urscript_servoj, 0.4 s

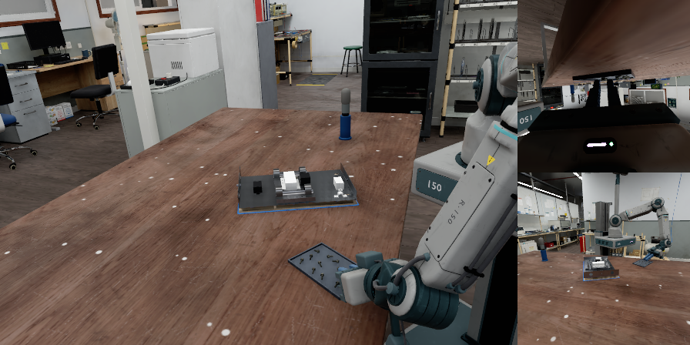R joints -39 65 -24 107 -30 57 -27, 439 -41 23, -25 -85 -47, 96 -28 0, 12. Torso joints 522. Base. Camera 864 394 497, -45 -80 -40, -85 52 -7
servoj([-0.6720, 1.1326, -0.4159, 1.8693, -0.5245, 0.9871, -0.4678])
rq_move(227)
set_torso([0.522])
set_base([0.000, 0.000, 0.0000])

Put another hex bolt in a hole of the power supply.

servoj([-0.6693, 1.1436, -0.4126, 1.8607, -0.5225, 0.9855, -0.4650])
set_base([0.000, 0.000, 0.0001])
